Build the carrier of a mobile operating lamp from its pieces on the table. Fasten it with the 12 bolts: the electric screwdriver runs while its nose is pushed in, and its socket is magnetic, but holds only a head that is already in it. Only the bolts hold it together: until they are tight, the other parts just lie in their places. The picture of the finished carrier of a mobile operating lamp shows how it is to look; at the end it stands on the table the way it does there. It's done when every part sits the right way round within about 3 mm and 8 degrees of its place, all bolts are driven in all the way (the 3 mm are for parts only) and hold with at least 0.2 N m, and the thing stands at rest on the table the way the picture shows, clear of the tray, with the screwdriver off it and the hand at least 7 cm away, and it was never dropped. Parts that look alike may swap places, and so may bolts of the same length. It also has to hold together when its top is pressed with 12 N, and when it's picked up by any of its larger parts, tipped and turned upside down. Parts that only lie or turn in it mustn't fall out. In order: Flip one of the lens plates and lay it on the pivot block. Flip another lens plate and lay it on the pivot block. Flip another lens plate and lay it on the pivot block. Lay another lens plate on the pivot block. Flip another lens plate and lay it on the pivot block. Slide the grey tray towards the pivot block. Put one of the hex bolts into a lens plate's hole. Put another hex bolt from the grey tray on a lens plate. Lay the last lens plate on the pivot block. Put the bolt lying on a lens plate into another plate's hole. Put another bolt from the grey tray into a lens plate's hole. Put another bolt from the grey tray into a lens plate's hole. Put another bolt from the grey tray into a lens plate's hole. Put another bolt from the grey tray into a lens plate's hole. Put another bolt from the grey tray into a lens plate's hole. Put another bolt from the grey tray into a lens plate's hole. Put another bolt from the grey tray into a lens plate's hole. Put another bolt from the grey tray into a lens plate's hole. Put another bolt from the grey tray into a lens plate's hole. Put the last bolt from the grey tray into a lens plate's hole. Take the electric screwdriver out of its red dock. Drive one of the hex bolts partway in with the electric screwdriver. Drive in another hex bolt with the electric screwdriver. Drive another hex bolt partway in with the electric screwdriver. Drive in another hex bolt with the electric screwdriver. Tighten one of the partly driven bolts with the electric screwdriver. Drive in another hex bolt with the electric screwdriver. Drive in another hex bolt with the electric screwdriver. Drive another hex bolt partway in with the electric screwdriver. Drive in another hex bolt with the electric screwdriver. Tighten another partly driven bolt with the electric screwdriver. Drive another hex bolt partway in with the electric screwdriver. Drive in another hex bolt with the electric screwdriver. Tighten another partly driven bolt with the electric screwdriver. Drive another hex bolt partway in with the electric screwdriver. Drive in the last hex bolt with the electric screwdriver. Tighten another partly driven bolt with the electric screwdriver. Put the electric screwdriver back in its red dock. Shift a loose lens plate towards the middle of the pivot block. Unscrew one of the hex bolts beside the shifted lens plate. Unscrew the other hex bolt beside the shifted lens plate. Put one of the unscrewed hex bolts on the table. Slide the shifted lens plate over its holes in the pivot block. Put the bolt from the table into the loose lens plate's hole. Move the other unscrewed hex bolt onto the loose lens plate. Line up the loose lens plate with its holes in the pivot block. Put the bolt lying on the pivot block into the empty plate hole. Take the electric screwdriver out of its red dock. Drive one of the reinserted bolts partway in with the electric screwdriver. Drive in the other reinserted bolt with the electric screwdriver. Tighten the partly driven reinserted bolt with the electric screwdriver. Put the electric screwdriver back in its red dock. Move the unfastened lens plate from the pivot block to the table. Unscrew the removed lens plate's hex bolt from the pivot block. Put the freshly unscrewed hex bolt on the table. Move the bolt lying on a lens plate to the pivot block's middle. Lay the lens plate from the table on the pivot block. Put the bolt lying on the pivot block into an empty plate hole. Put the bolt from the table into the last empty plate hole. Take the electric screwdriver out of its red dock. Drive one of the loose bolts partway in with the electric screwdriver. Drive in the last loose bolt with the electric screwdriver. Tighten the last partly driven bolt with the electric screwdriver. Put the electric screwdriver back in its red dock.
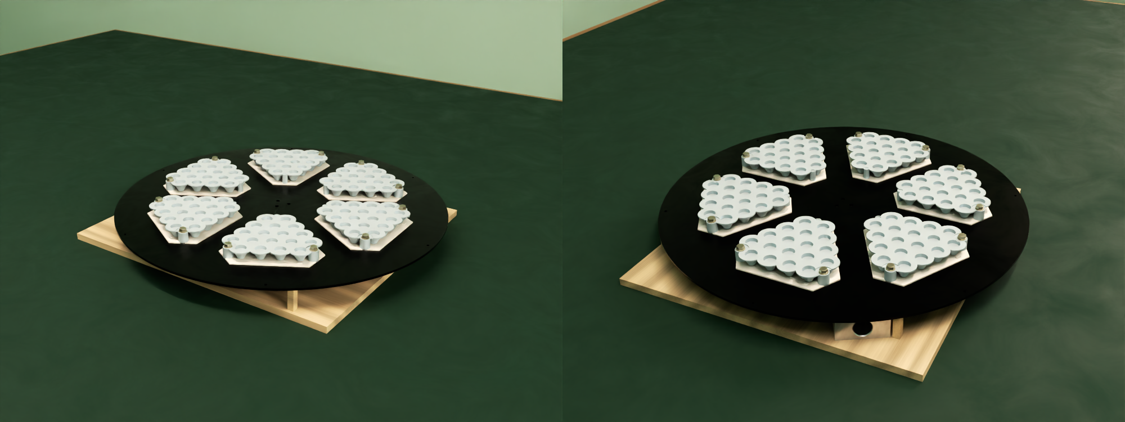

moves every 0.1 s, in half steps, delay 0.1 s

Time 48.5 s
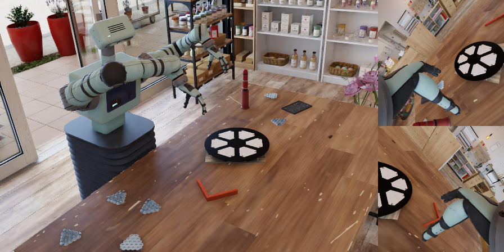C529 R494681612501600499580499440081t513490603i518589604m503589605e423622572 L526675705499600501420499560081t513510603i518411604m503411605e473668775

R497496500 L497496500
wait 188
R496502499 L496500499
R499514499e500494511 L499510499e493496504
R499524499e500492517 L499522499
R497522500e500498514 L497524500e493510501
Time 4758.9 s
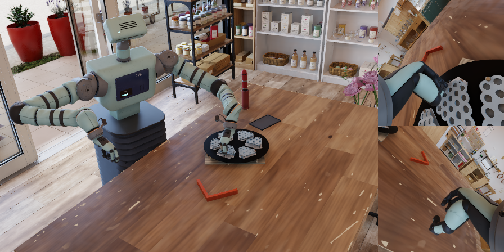C529 R406716577502600500574498433018t514518591i514560592m505536562e315670605 L525743616501600501537499593000t518463567i515461604m506464562e526703711

hold
hold
hold
Li500499500
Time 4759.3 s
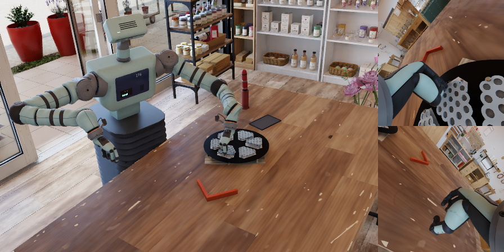C529 R406716576502600500574498433018t514518591i514560592m505536562e315670605 L525743616501600501537499593000t518463567i515462604m506464562e526703711

hold
hold
Li500499500
hold
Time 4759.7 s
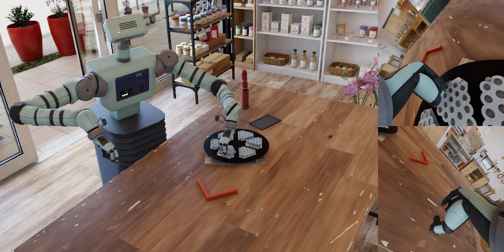C529 R406716576502600500574498433018t514518591i514560592m505536562e315670605 L525743616501600501537499593000t518463568i515463604m506464562e526703711

Li500499500
Li500499500
hold
hold
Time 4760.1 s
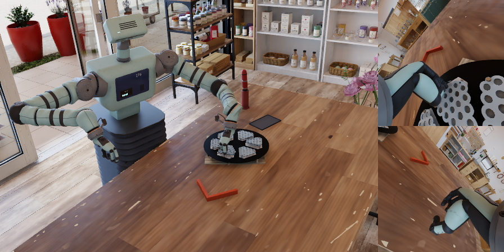C529 R406716576502600500574498433018t514518591i514560592m505536562e315670605 L525743616501600501537499593000t518463568i515463603m506464562e526703711

Li500499500
hold
Li499495502
hold
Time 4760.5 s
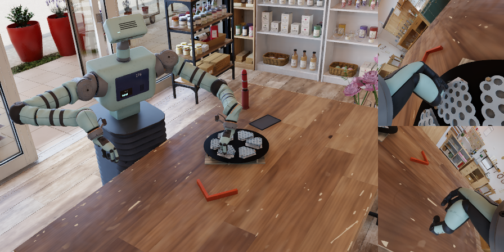C529 R406716576502600500574498433018t514518591i514560592m505536562e315670605 L525743616501600501537499593000t518463568i515464603m506464562e526703711

hold
Li500498501
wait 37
L500496500
hold
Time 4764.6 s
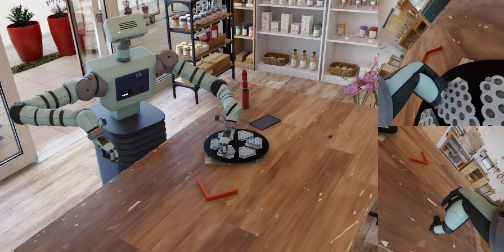C529 R406716577502600500574498433018t514518591i514560592m505536562e315670605 L525743616501600501537499593000t518463567i515459605m506464562e526703711

L499496499
L500496497
L500496497
L499496499
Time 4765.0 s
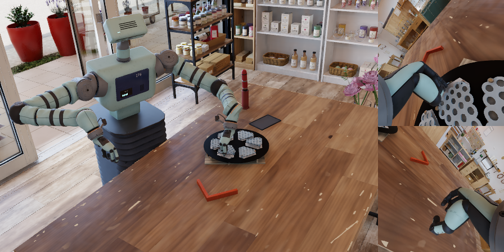C529 R406716576502600500574498433018t514518591i514560592m505536562e315670605 L525743615501600501537499593000t518463567i515459605m506464562e526703710

L496496499
L496498499
hold
L499498499
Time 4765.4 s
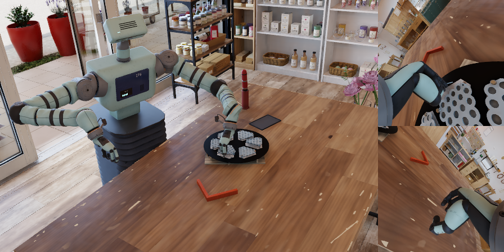C529 R406716576502600500574498433018t514518591i514560592m505536562e315670605 L524743614501600501537499593000t518463567i515459605m506464562e526703709

L497496497
L496496499
L497498500
L497498500
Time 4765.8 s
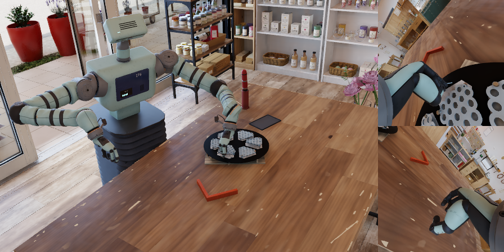C529 R406716576502600500574498433018t514518591i514560592m505536562e315670605 L524743614501600501537499593000t518463567i515459605m506464562e525703708

L496498499
hold
L497496503
L499494501
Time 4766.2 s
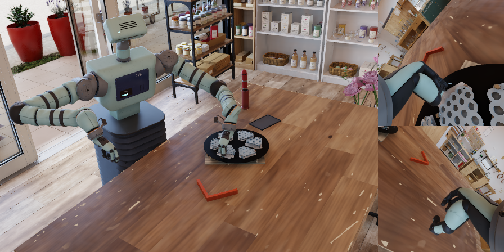C529 R406716576502600500574498433018t514518591i514560592m505536562e315670605 L523743613501600501537499593000t518463567i515459605m506464562e525703708

L500492503
L501488504
L503484503
L501478501
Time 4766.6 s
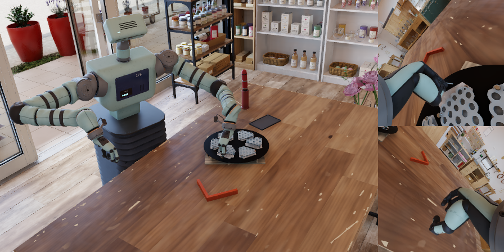C529 R406716576502600500574498433018t514518591i514560592m505536562e315670605 L523742613501600501537499593000t518463567i515459605m506464562e526702708

L503474500
L504476499
L504482501
L503490503
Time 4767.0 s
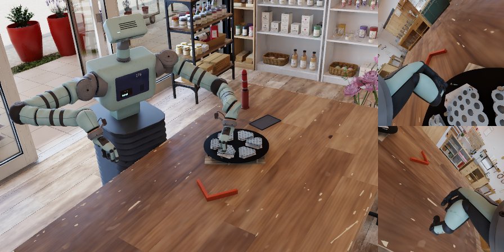C529 R406716576502600500574498433018t514518591i514560592m505536562e315670605 L524737613501600501537499593000t518463567i515459605m506464562e527700708

hold
hold
hold
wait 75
L503496506500496500500
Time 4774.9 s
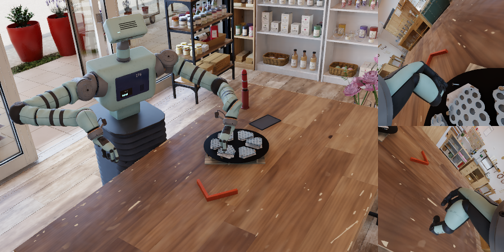C529 R406716576502600500574498433018t514518591i514560592m505536562e315670605 L524737613501600501537499593000t518463567i515459605m506464562e527700708

L508496514500494500500
L515498521500490500500
L520496526500486500500
L524494530500484500500
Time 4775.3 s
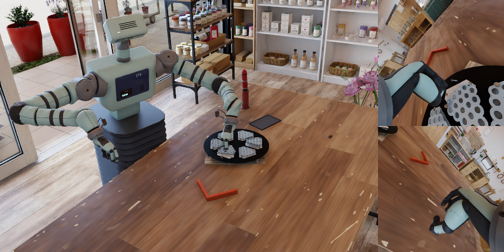C529 R406716576502600500574498433018t514518591i514560592m505536562e315670605 L528737617501600501530499595000t518463567i515459605m506464562e528699712

L522494531500482500500
L524496533500482500500
L525496531500484500500
L521500524500486500500
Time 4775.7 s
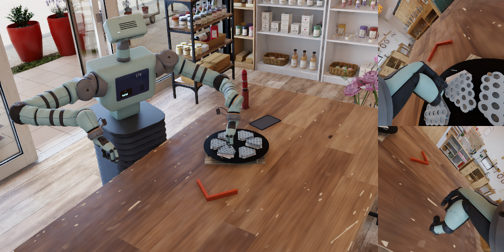C529 R406716577502600500574498433018t514518591i514560592m505536562e315670605 L533736623501600501517499599000t518463567i515459605m506464562e530698720

L513504519500490500500
L507506513500494500500
L500512508
L497512503
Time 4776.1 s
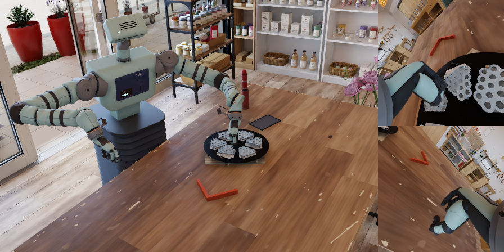C529 R406716577502600500574498433018t514518591i514560592m505536562e315670605 L535738626501600501512499599000t518463567i515459605m506464562e531699723

L499506501
L500502503
hold
hold
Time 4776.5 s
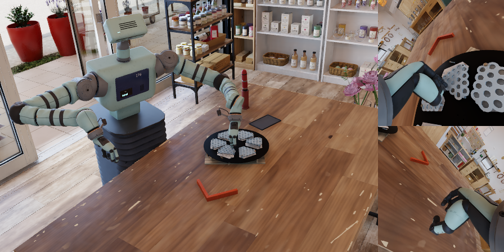C529 R406716577502600500574498433018t514518591i514560592m505536562e315670605 L535740626501600501512499599000t518463567i515459605m506464562e530700723

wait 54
L499498501
L500500500
L500500500
L500500500
hold
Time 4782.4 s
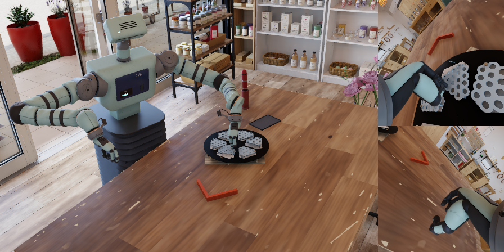C529 R406716577502600500574498433018t514518591i514560592m505536562e315670605 L535741626501600501512499599000t518463567i515459605m506464562e530700723

L500500503
hold
L500500503
hold
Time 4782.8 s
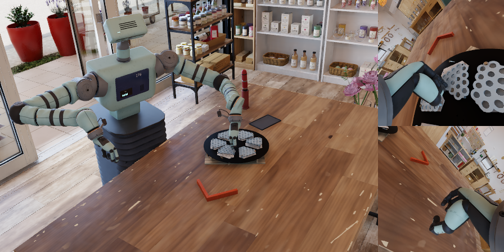C529 R406716577502600500574498433018t514518591i514560592m505536562e315670605 L535741626501600501512499599000t518463567i515459605m506464562e530701723

L499498501
L499498501
L499500501
hold
hold
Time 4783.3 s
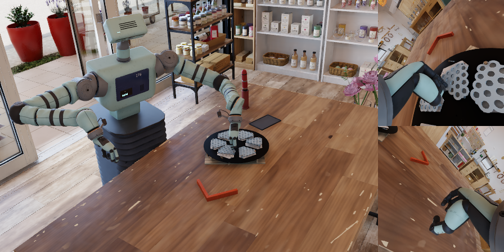C529 R406716577502600500574498433018t514518591i514560592m505536562e315670605 L535742626501600501512499599000t518463567i515459605m506464562e530701723

L500500503
Li500501500
L499496501
Li499501500
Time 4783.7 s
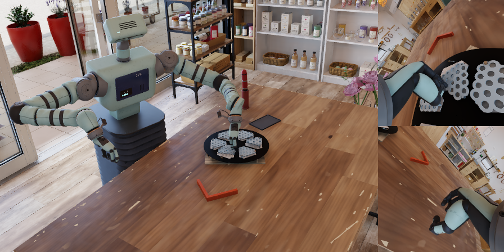C529 R406716577502600500574498433018t514518591i514560592m505536562e315670605 L535742626501600501512499599000t518463567i515460604m506464562e530701723

L500498503
hold
Li500499500
hold
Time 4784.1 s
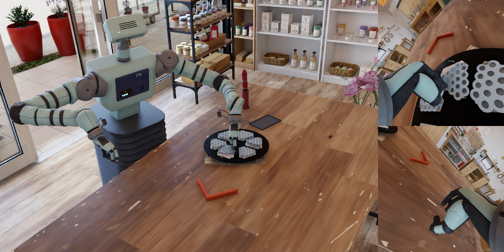C529 R406716577502600500574498433018t514518591i514560592m505536562e315670605 L535742626501600501512499599000t518463567i515460604m506464562e530701723

hold
Li500498501
Li499497501
Li499498501
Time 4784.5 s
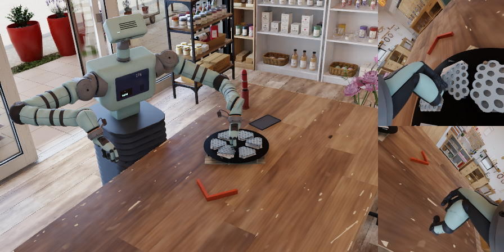C529 R406716577502600500574498433018t514518591i514560592m505536562e315670605 L535742626501600501512499599000t518463567i515459605m506464562e530701723

Li500501500
hold
hold
hold
